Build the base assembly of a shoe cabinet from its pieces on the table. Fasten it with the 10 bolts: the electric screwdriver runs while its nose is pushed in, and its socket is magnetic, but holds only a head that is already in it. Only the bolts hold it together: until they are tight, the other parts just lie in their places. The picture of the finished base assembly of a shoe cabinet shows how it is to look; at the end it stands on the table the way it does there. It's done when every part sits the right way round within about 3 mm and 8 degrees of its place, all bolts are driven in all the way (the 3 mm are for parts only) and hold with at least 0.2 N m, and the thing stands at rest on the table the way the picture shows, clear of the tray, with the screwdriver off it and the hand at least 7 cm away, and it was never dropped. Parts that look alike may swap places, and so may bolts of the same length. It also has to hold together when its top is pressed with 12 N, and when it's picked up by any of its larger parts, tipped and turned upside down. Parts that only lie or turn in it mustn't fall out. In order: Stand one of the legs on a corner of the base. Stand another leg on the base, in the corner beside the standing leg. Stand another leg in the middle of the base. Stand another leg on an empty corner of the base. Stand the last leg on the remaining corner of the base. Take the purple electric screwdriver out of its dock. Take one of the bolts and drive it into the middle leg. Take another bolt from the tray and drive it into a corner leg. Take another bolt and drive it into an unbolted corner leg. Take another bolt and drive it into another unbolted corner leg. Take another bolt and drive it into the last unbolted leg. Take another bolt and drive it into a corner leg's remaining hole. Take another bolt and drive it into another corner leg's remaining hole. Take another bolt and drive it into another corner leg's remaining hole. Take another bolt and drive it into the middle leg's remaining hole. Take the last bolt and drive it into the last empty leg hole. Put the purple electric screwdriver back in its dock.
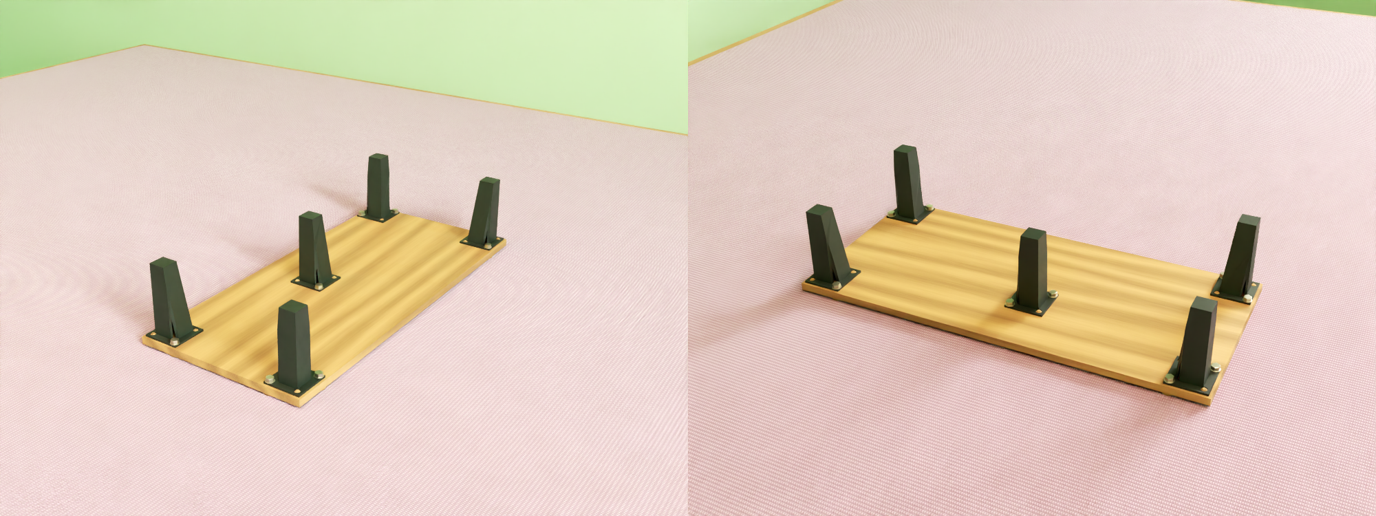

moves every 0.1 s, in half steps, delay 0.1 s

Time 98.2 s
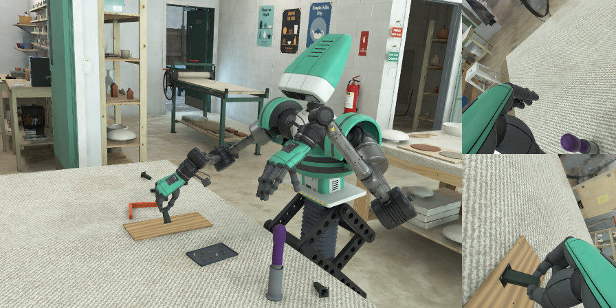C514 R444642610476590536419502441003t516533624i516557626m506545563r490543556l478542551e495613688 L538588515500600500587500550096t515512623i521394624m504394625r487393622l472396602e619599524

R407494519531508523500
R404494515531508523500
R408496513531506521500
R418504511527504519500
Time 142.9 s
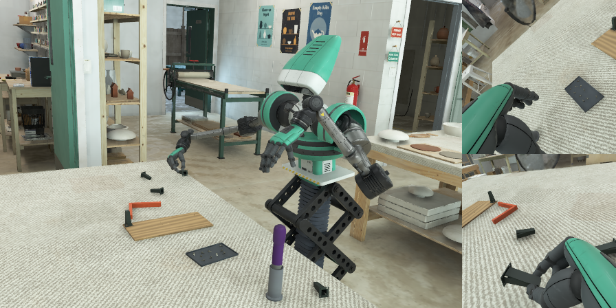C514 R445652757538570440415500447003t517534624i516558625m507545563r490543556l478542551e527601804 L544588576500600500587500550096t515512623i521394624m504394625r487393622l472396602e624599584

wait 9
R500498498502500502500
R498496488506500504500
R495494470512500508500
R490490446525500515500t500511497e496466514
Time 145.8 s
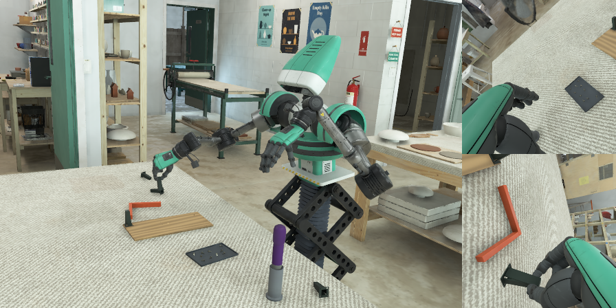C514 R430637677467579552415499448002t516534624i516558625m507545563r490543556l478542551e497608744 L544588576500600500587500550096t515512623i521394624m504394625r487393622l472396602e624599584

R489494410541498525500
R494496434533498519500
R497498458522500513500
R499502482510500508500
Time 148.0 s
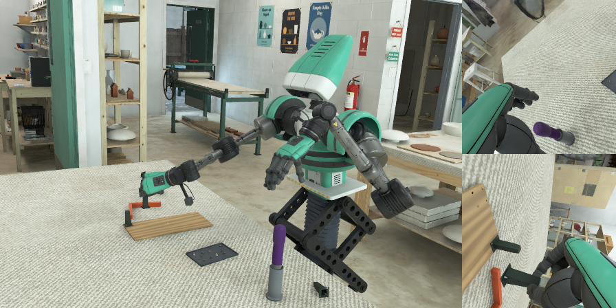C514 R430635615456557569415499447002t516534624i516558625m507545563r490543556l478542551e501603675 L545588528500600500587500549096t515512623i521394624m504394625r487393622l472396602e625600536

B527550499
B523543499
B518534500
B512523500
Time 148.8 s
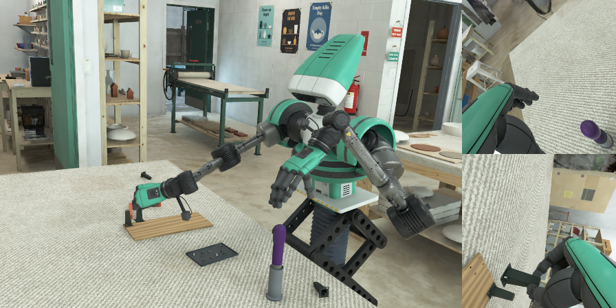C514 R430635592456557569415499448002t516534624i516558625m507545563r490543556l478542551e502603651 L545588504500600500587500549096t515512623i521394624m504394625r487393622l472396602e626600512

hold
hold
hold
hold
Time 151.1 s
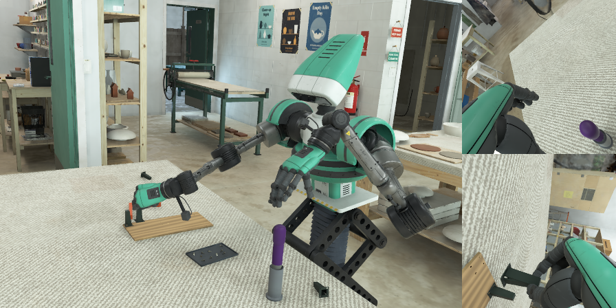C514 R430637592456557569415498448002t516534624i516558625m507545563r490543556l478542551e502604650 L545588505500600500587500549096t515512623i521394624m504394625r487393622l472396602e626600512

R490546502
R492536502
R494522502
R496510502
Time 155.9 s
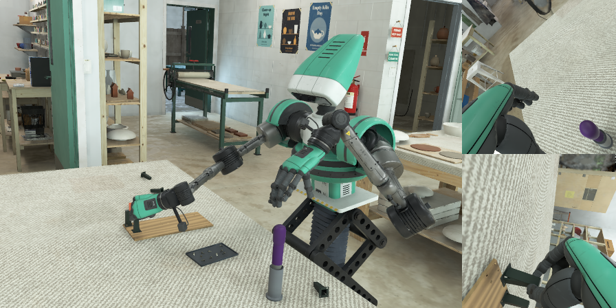C514 R427646592456558569415498448002t517534624i516558625m507545563r490543556l478542551e504605649 L545588504500600500587500549096t515512623i521394624m504394625r487393622l472396602e626600512

Rt501511497
hold
hold
hold
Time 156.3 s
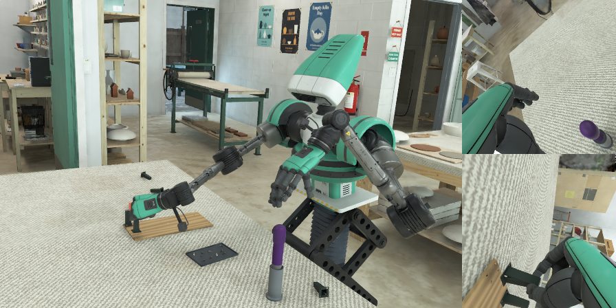C514 R427646592456558569415498448002t517534624i516558625m507545563r490543556l478542551e504605649 L545588504500600500587500549096t515512623i521394624m504394625r487393622l472396602e626600512

hold
Rt500511497
hold
hold
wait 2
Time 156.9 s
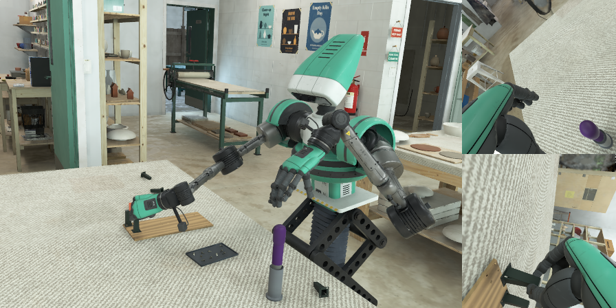C514 R427646592456558569415498448002t517534624i516558625m507545563r490543556l478542551e504605649 L545588504500600500587500549096t515512623i521394624m504394625r487393622l472396602e626600512

hold
R500504500
R502510500502500498500
R504516498
R506522498502500496500
R506520498502500498500
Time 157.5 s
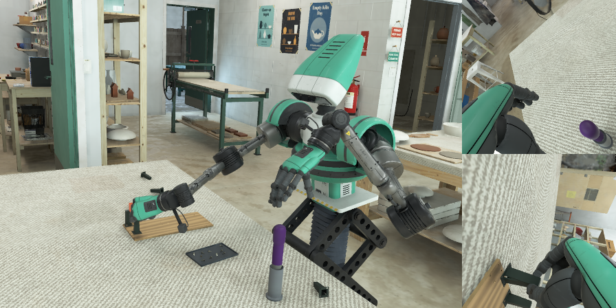C514 R428648592457558569415499448002t517534624i516558625m507545563r490543556l478542551e504606648 L545588505500600500587500549096t515512623i521394624m504394625r487393622l472396602e626600512

R502514500
R500506500
R498502500
hold
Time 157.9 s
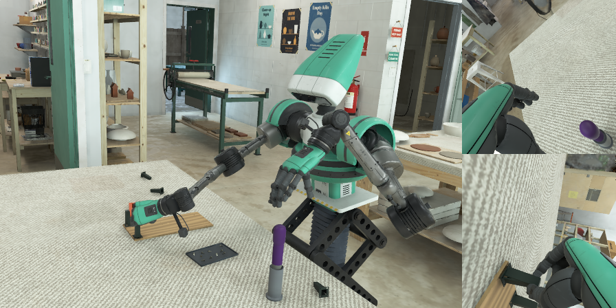C514 R428651592458557570415501448002t517534624i516558625m507545563r490543556l478542551e505606647 L545588504500600500587500549096t515512623i521394624m504394625r487393622l472396602e626600512

R500498502
hold
R500500504
R500500502
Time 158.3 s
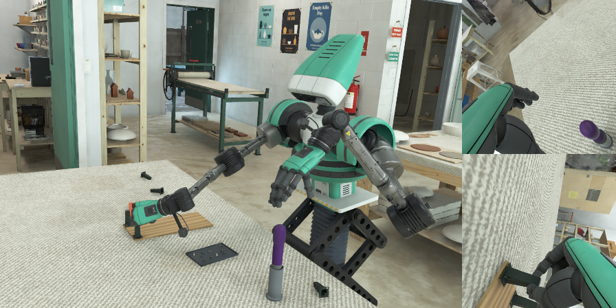C514 R428651592458558570415501448002t517534624i516558625m507545563r490543556l478542551e505606647 L545588504500600500587500549096t515512623i521394624m504394625r487393622l472396602e626600512

R502500500
R504500498
hold
R500500500
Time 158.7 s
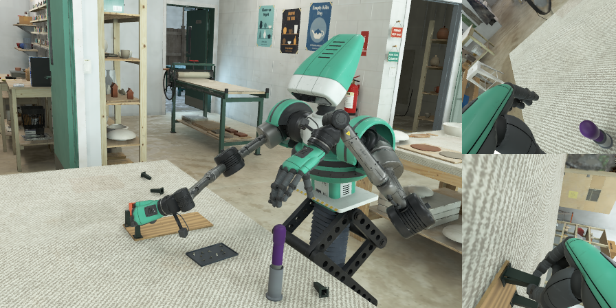C514 R429651592458558570415501448002t517534624i516558625m507545563r490543556l478542551e505607647 L545588504500600500587500549096t515512623i521394624m504394625r487393622l472396602e626600512

R498500500
R498500500
R498500502
hold
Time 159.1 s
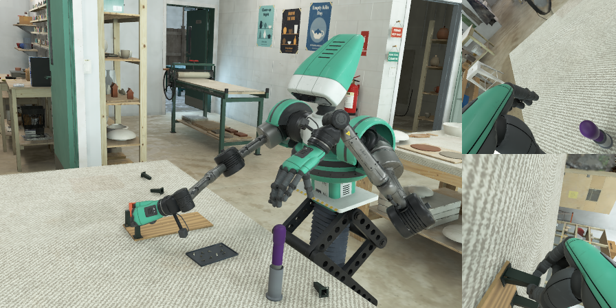C514 R428651592458557570415501448002t517534624i516558625m507545563r490543556l478542551e505607647 L545588504500600500587500549096t515512623i521394624m504394625r487393622l472396602e626600512

hold
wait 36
Rt500509497i501491497
Rt500504499i500496499
Rt500499500i500501500
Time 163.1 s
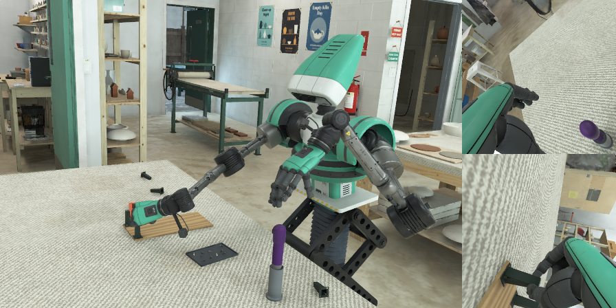C514 R428651592458558570415501448003t516534624i516558625m507545563r490543556l478542551e505607647 L545588504500600500587500549096t515512623i521394624m504394625r487393622l472396602e626600512

Rt500499500i500501500
Rt500498500i500502500
Rt500498500i500502500
Rt500496500i500505500m500500501
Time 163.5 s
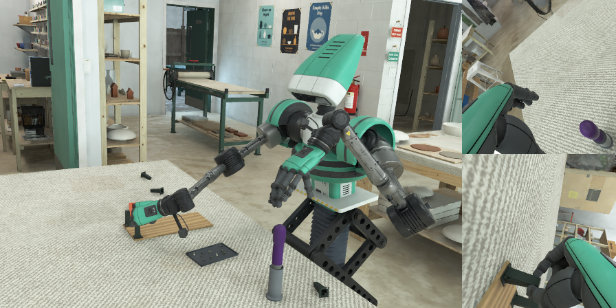C514 R428651592458558570415501448006t516532625i516560626m507545563r490543556l478542551e505607647 L545588504500600500587500549096t515512623i521394624m504394625r487393622l472396602e626600512

Ri499505500m500501503r500499502l500500503
Rt499498500m500499506r500498506l501498505
Rm499498508r500498504l501497504
Rr500498506l501498504
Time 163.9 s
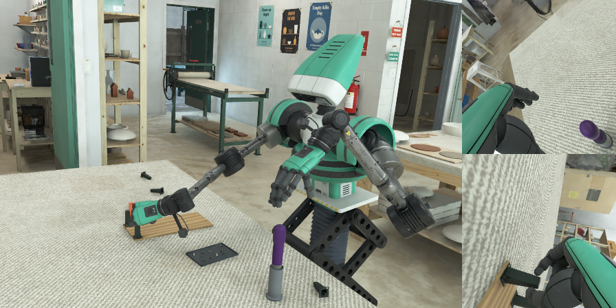C514 R428651592458558570415501448012t516528625i515565626m507545567r490542560l478541555e505607647 L545588504500600500587500549096t515512623i521394624m504394625r487393622l472396602e626600512

Rm500500502r500499505l500500503
Rm500500502l500500503
Rm500500502
Rr500500501
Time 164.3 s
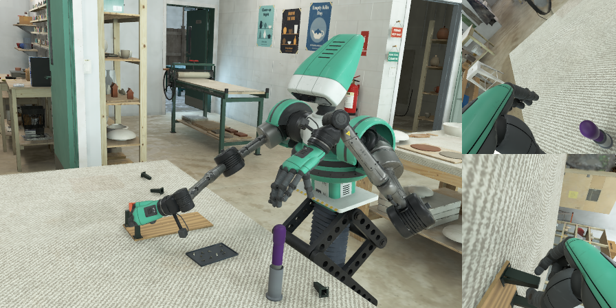C514 R428651592458558570415501448011t515528625i515566626m506543573r490540565l479539559e505607647 L545588504500600500587500549096t515512623i521394624m504394625r487393622l472396602e626600512

Rm500500502l500500501
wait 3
R502496498t500498500i500502500
R504488494
R508476488t500495500i500505500
R511462484
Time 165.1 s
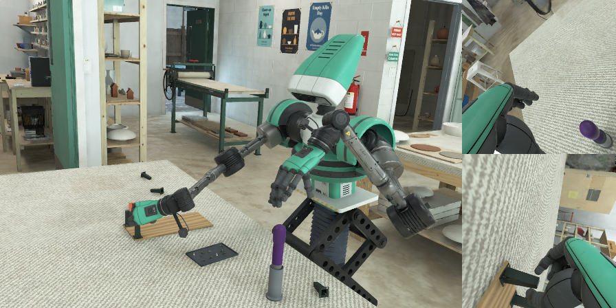C514 R428650592458557570415501448013t515527625i515567626m506543574r490540566l479539560e505606647 L545588505500600500587500549096t515512623i521394624m504394625r487393622l472396602e626600512

R513450480
R513442476
R511450478
R508466486
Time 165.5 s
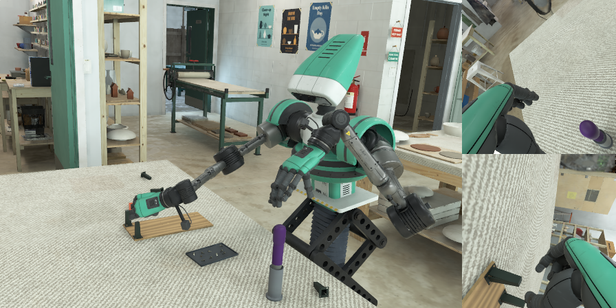C514 R431641588458558570415501448019t515523625i515571626m506543574r490540566l479539560e505604645 L545588505500600500587500549096t515512623i521394624m504394625r487393622l472396602e626600512

R504482496
hold
R500498500
hold
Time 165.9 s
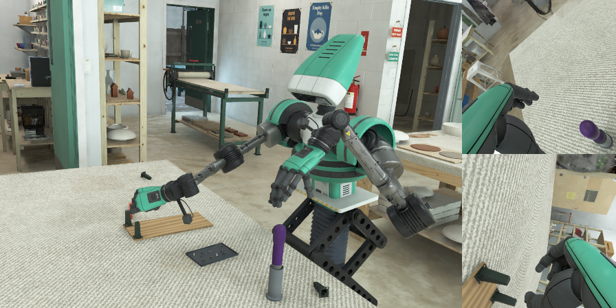C514 R432636586458558570415501448019t515523625i515571626m506543574r490540566l479539560e504602644 L545588505500600500587500549096t515512623i521394624m504394625r487393622l472396602e626600512

R500498500
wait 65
Li499500500m500508500r500503501
Li497500500m500530494r500525500l501510505
Li495500500m501553474r501555484l504540505
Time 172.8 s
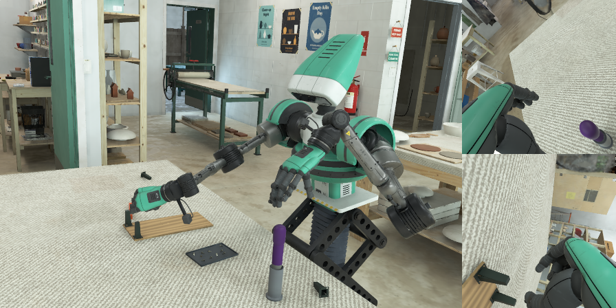C514 R432636586458558570415501448019t515523625i515571626m506543574r490540566l479539560e504602644 L545588504500600500587500549096t515512623i521394624m504399625r487395622l472396602e626600512

Li495500500m502551453r502558458l507562483
Lm502529458r502537446l506551456
Lm501509476r501512463l503523457
Lm500501492r501501485l500502474
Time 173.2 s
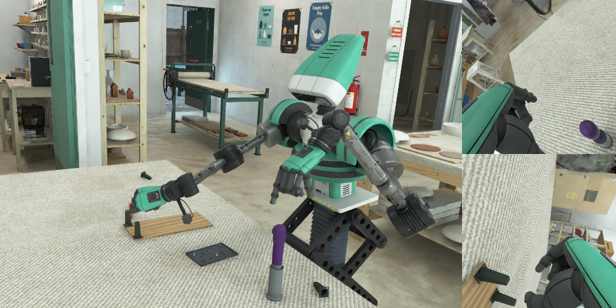C514 R432636586458558570415501448019t515523625i515571626m506543574r490540566l479539560e504602644 L545588504500600500587500549072t515512623i515395624m506456578r489460574l479462576e626600512

Lm500500498r501500496l500500494
Ll501500498
Lr500500499l501500498
hold
hold
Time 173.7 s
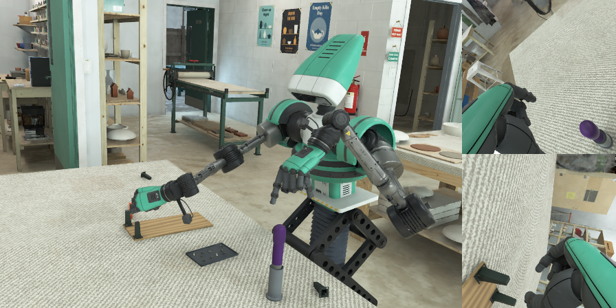C514 R432636586458558570415501448019t515523625i515571626m506543574r490540566l479539560e504602644 L545588504500600500587500549072t515512623i515395624m506456575r490460566l479461560e626600512

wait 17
L502500498
L508500486500504500500e520490499
L515500469502510502500e538482499
L528500449506522502500e550482502
L538504443508534504500t500498501i500502501
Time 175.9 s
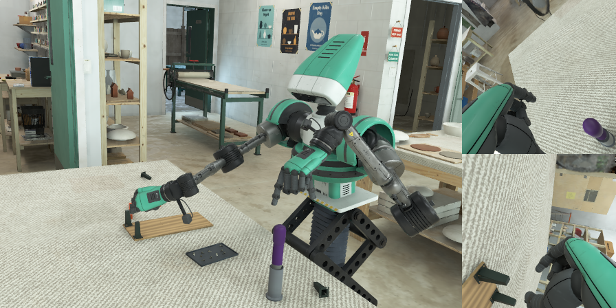C514 R432636586458558570415501448019t515523625i515571626m506543574r490540566l479539560e504602644 L547588501500600500589500546072t515512623i515395624m506456575r490460566l479461560e630598512

L535512467510544504500
L526524501512552504500t500497501i500504501e506526514
L517528525512556502500t500497501i500506502e516510509
L515530536512556500500t500487503i500515503m500500497r500500498l500500498e518500505
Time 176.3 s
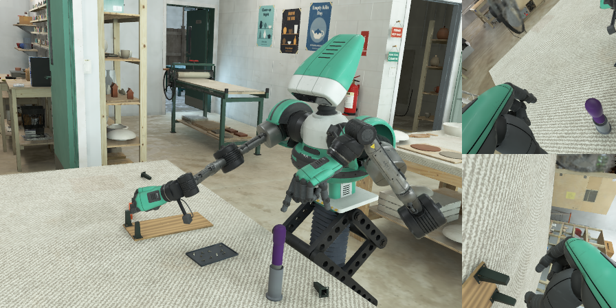C514 R432636586458557570415501448019t515523625i515571626m506543574r490540566l479539560e504602644 L553591495499600508598500518069t515510624i515397625m506456575r490460566l479461560e634600515

L513532540512556500500t500478504i501523503r500500497l500500497e518490501
L513532540514556498500t500481503m500500497r500500497l501500497e514488500
L515534538514556496500t500476501i501522499m500500497r500500497l501500497e514478496
L517532537512556496500t501485500i501513499m500500497r500500497e510474492
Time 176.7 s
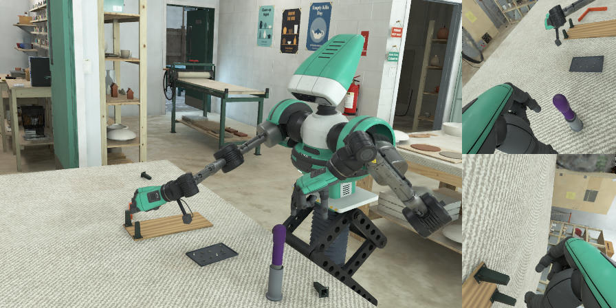C514 R432636586458558570415501448019t515523625i515571626m506543574r490540566l479539560e505602644 L557598504506598517596499472035t515489628i516421628m506456571r490460563l479461557e639598515

L517532537512556494500t501481495i501515496m500500497r500500497l500500497e510464488
L515532540512556494500t500512497i499485498m500501504r500500502l500500502e508452486
L513532540512556492500t499522497i498476499m500502504r500500504e497448484
L513532540510556492500t499500499i499500500m500501504l500500503e481470485
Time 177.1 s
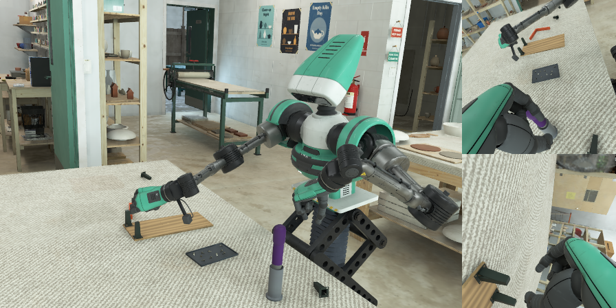C514 R432636586458558570415501448019t515523625i515571626m506543574r490540566l479539560e504602644 L560604511517597520580499440014t516474625i517433625m506457569r491460561l479461555e640592513

L511534540510556490500t499494499i499507499m500499502l500500502e466500489
L511536542508556490500t500505499i500495499r500500502e458516491
L511532542506556488500t500513500l500500501e460512493
L515534544506556488500t500501500i500499500l500500501e460512493
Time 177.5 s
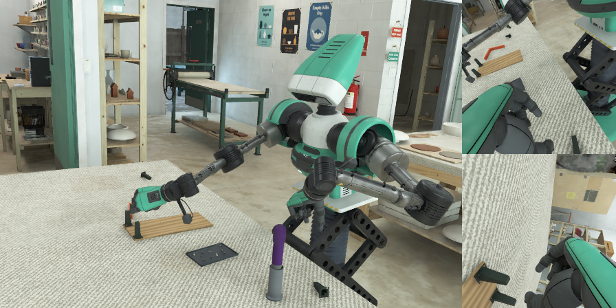C514 R432636586458558570415501448019t515523625i515571626m506543574r490540566l479539560e504602644 L564612521533593515545499411033t515486624i515419625m506457574r491460565l479461559e632590510

L516530548506556488500t500499500i500502500e464502493
L516532550504556486500i500501500e466482489
L514530548502554486500t500502500i500498500e464464487
L514532546500554488500t500499500i500501500e460462487
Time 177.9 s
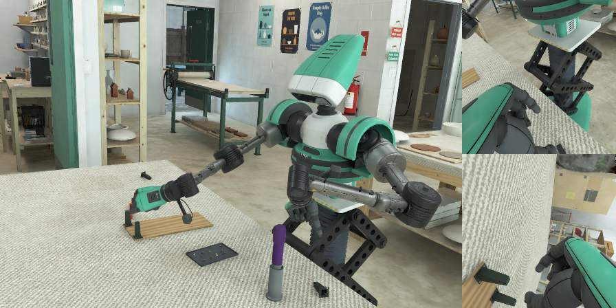C514 R432636586458557570415501448019t515523625i515571626m506543574r490540566l479539560e504602644 L567618529544590504510499401035t515487624i515418625m506456574r491460566l479461559e626589509

L516534546500556488500t500499500e454466490
L516536546498556486500t500497500i500503500e448472492
L516532546496556488500t500496500i500504500e442474496
L518530547496554488500t501487499i501513499m500500497r500499498l500499498e440480500
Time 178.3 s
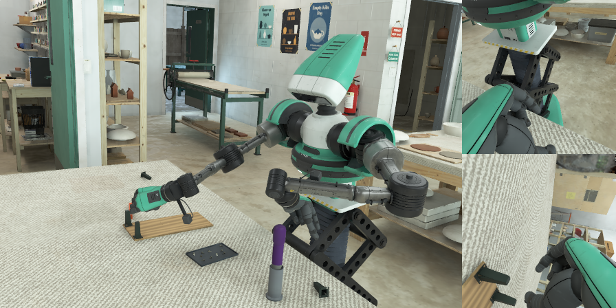C514 R432636586458557570415501448019t515523625i515571626m506543574r490540566l479539560e504602644 L571625537550585484470499405034t515487624i515419625m506456574r491460566l479461559e617582507

L520528549494554488500t502477496i503523496r500500497l501500497e436486504
L520528547494556488500t502476495i503523495m500500497l501499497e430490508
L520530545492556490500t501481495i502518495m500500497r499500497l501499497e428496514
L515534542492556492500t498512503i497487503m500500502r499500502l500500502e425500519
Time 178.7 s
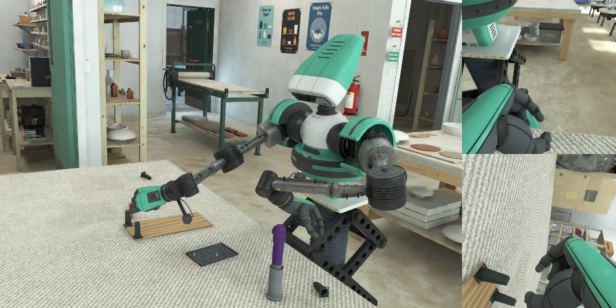C514 R432636586458557570415501448019t515523625i515571626m506543574r490540566l479539560e504602644 L575632547545579457431500428000t517462621i518444621m506456571r491460563l479461556e599579508

L507542528490556494500i497482505m500500502r500500502e421502525
L494548510490554494500r500500502e423500529
L473550483492546494500m500500502r500500502l500500502e429482530
L461550463494536496500e437466530
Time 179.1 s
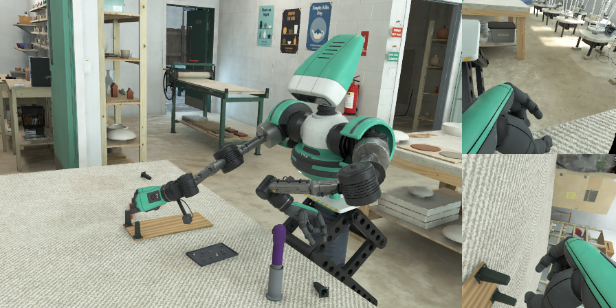C514 R432636586458558570415501448019t515523625i515571626m506543574r490540566l479539560e504602644 L575639551529573439410499456018t515476624i515429625m506456572r490460565l479461558e587579513

L465538463496524498500e453466524
L477522477498514500500e469474517
L490510490498506502500
hold
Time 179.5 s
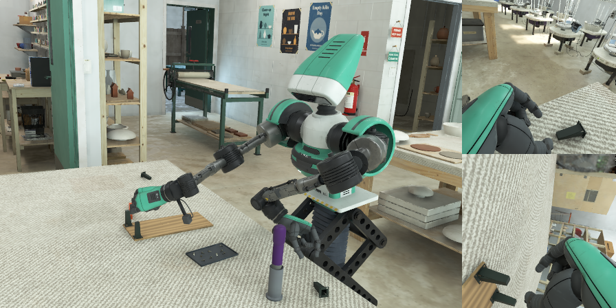C514 R432636586458558570415501448019t515523625i515571626m506543574r490540566l479539560e505602644 L568648544519570431403501474020t515478624i515428626m506457574r490460566l479461560e577573518

hold
hold
L500500500
hold
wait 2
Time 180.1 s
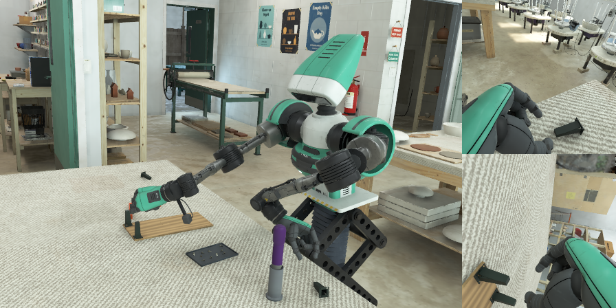C514 R432636586458558570415501448019t515523625i515571626m506543574r490540566l479539560e504602644 L568648544517570431403500475020t515478624i515428626m506457574r490460566l479461560e576573518

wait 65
L506504494
L512512486
L517526475500498500500
L521538465i500501500
L521542463500498500500
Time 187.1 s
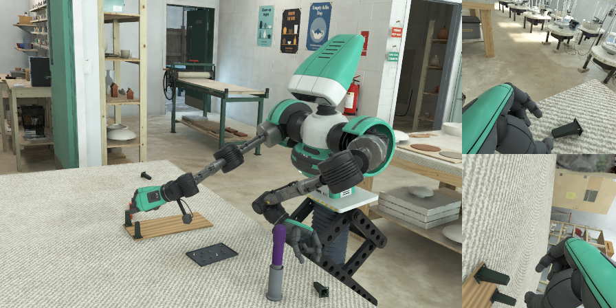C514 R432636586458558570415501448019t515523625i515571626m506543574r490540566l479539560e504602644 L570651541518570431403500475020t515478624i515428626m506457574r490460566l479461560e578574517

L519540465502498500500
L513534474
L507530482t501499500i500501500
L504522488
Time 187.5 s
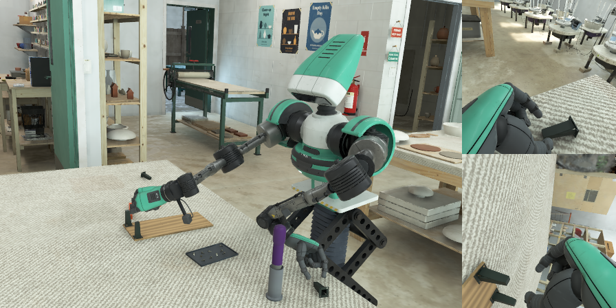C514 R432636586458558570415501448019t515523625i515571626m506543574r490540566l479539560e504602644 L573660533519570432404500473020t515478624i515429626m506457574r490460566l479461560e582578515

L504518492t500499500e496502502
L502510496
hold
hold
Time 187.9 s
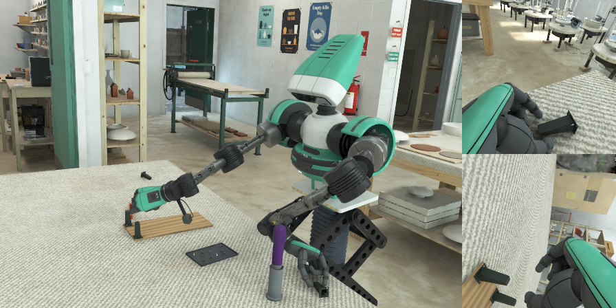C514 R432636586458558570415501448019t515523625i515571626m506543574r490540566l479539560e504602644 L574663532519570432404500473019t515477624i515429626m506457574r490460566l479461560e582578515

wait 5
L500502500
L500506502
L498508502
L500498500
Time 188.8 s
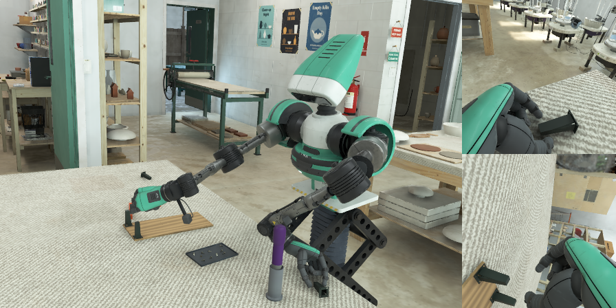C514 R432636586458558570415501448019t515523625i515571626m506543574r490540566l479539560e504602644 L574664532519570431404500473019t516477624i516429626m506457574r490460566l479461560e582578515

hold
hold
hold
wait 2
L500500500t500497500i500504500
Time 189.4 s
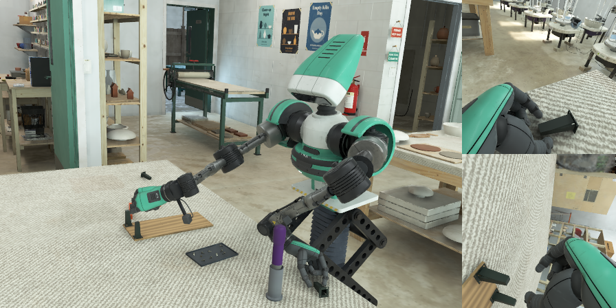C514 R432636586458558570415501448019t515523625i515571626m506543574r490540566l479539560e504602644 L574663532519570432404500473018t515476624i515429626m506457574r490460566l479461560e582578515

Lt500495500i500506500
Lt500495500i500506500
L500500500t500495500i500506500
Lt499496500i500506500
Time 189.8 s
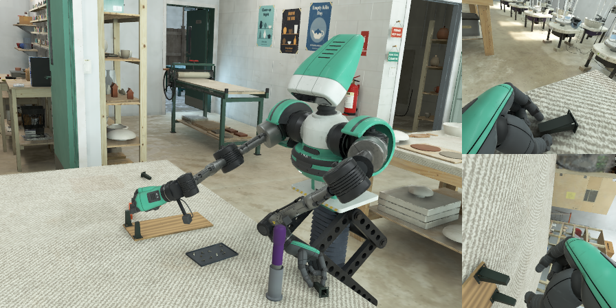C514 R432636586458558570415501448019t515523625i515571626m506543574r490540566l479539560e504602644 L574663532519570432404500473011t515472624i515435626m506457574r490460566l479461560e582578515

Lt499496500i500506500
Lt500495500i501507500
Lt500495500i501507500
L500500500t500498499i501504499
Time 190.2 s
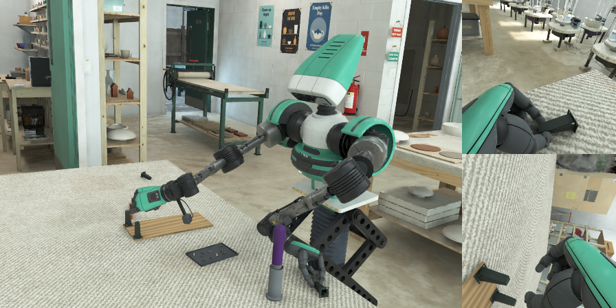C514 R432636586458558570415501448019t515523625i515571626m506543574r490540566l479539560e504602644 L574663532519570432404500473004t516468625i516442627m506457574r490460566l479461560e582578515

Lt500494498i501506497r500500499l500500499
Lt500490497i501510496m500500497r500500497l500500497
Lt501487496i502512496l501500497
Li502511496m500500497r500500497
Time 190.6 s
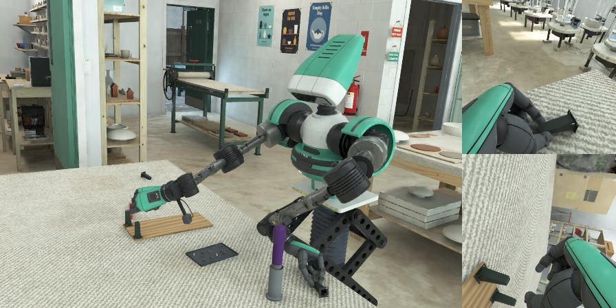C514 R432636586458558570415501448019t515523625i515571626m506543574r490540566l479539560e504602644 L574663532519570432404500473003t516468624i516443626m506456572r490460564l479461557e582578515

Li502512496m500500497r500500497l501499497
Lm500500497
Lm500500497r500500497l500500498
Lm500500497r500500497l500500498
